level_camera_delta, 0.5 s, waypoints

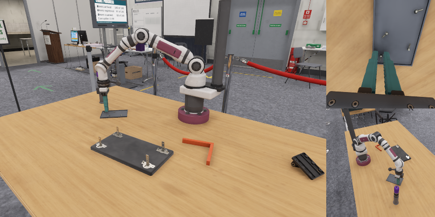R -330 448 1096, 0 100 0, 9 0 -100, 11. Camera 1232, 0 38 93, 100 0 0

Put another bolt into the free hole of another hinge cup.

R499504498500500500506
